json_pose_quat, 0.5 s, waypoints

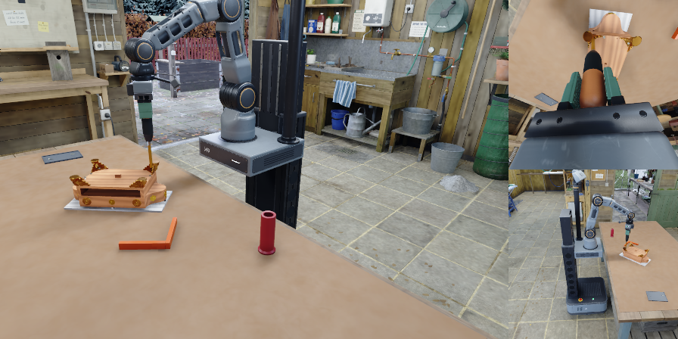R 439 -19 290, 0 0 -100, 50 87 0, 34. Base. Camera 949 977 549, -66 -65 -39, -71 70 3
{"arm": {"position": [0.439, -0.019, 0.290], "rotation": [0.001, -0.259, -0.966, 0.001], "gripper": 0.034}, "base": [0.000, 0.000, 0.000]}

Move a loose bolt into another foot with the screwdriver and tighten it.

{"arm": {"position": [0.440, -0.019, 0.283], "rotation": [0.001, -0.257, -0.966, 0.003], "gripper": 0.020}, "base": [0.000, 0.000, 0.001]}
